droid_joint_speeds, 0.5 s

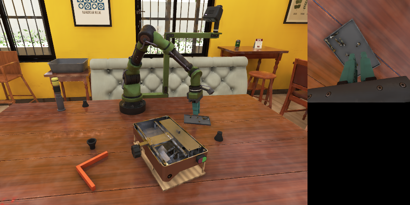R joints -19 34 53 115 149 -50 59, 197 353 61, 9 11 -99, 78 -62 0, 13. Camera 1075 -6 535, -90 12 -42, 13 99 1

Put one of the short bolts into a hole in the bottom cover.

[0.26, 0.26, 0.43, -0.07, 0.05, -0.52, -1.07, 0.86]
